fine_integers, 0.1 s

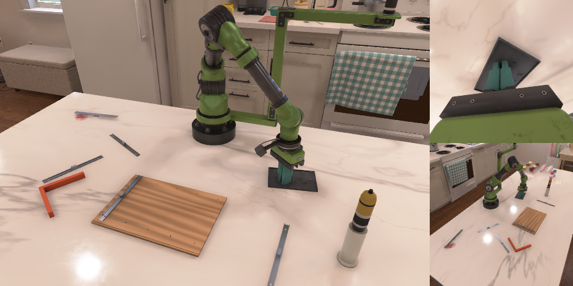R 209 304 16, -4 3 -100, -66 -75 0, 6. Camera 988 351 632, -79 -28 -54, -33 95 -1
20889,30413,1575,-29268,10971,772,615

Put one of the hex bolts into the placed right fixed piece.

20889,30412,1874,-29268,10970,773,30
